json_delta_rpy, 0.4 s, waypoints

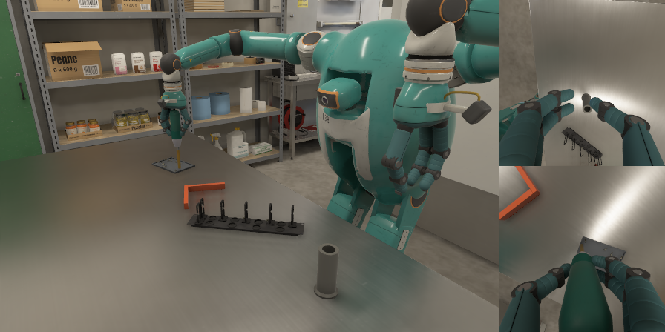R 459 -475 913, 1 -1 -100, 63 -78 1, 26, tips 0 -22 145, 12 21 146, -12 22 146. L 425 433 1041, 0 0 -100, 100 0 0, 22, tips 0 20 145, 12 -19 147, -12 -18 146. Base. Camera 883 732 1259, -48 -80 -36, -85 52 -2

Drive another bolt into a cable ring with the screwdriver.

{"right": {"position": {"x": -5.4, "y": -11.7, "z": 23.4}, "rotation": {"roll": 2.2, "pitch": -1.5, "yaw": -14.6}, "grip": 0.09, "thumb": {"thumb_x": 0.0, "thumb_y": 25.5, "thumb_z": -11.7}, "index": {"index_x": 0.0, "index_y": -20.9, "index_z": -8.8}, "middle": {"middle_x": 0.0, "middle_y": -20.0, "middle_z": -7.2}}, "left": {"position": {"x": -0.3, "y": 0.2, "z": 0.4}, "thumb": {"thumb_x": 0.0, "thumb_y": -0.8, "thumb_z": 0.0}, "index": {"index_x": 0.0, "index_y": 0.3, "index_z": -0.1}, "middle": {"middle_x": 0.0, "middle_y": -0.1, "middle_z": 0.0}}, "base": {"forward": 0.0, "left": 0.1, "turn_left": 0.0}}
